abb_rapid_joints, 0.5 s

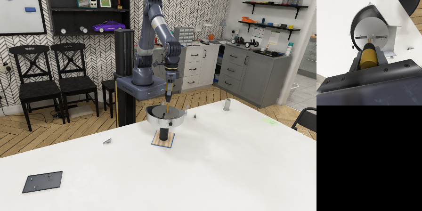R joints 19 27 88 -1 65 -66, 465 -144 322, -1 -1 -100, -74 68 0, 36. Torso joints 586. Base. Camera 1184 -895 776, -64 61 -46, 67 74 5
MoveAbsJ [19.2,27.5,88.0,-0.5,64.9,-66.3], vmax, fine, tool0;
g_MoveTo 36.2;
Set_torso [585.5];
Set_base [0.0,0.0,0.0];

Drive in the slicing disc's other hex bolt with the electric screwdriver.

MoveAbsJ [19.2,27.7,88.3,-0.4,64.6,-66.4], vmax, fine, tool0;
g_MoveTo 0.0;
